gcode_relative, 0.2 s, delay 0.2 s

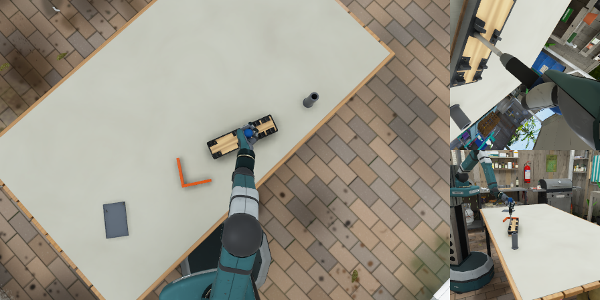R 622 -268 215, 46 -84 -27, 81 53 -25, 0, tips 36 63 103, 20 35 71, 6 36 69. Base. Camera 432 -86 1386, 11 -3 -99, -22 -98 1

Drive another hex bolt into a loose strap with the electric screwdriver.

G91 G1 X0.0 Y-0.4 Z-2.1
